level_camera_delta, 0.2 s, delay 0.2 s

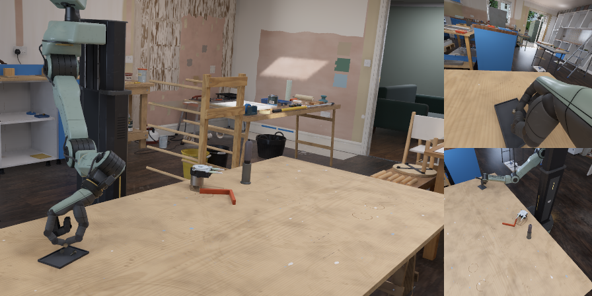R -392 584 1234, 10 91 -40, -95 -3 -32, 0, tips 22 48 128, 25 65 131, 8 54 76, -13 52 67. Base. Camera 615, 1 22 98, 100 -7 0

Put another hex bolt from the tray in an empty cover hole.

R495489559485499494500t501506497i501494497m500499501r500500501 B500500500
